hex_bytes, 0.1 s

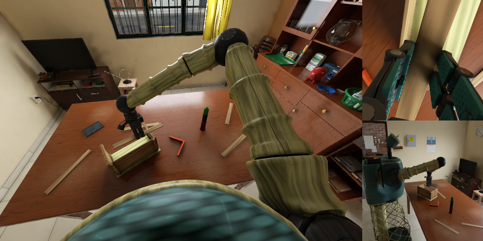R -254 612 450, 0 100 0, -55 0 84, 31. Base. Head -10 48. Camera 838, 0 74 67, 100 0 0

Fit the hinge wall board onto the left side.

8D77C18648038007A8C05800800800800800
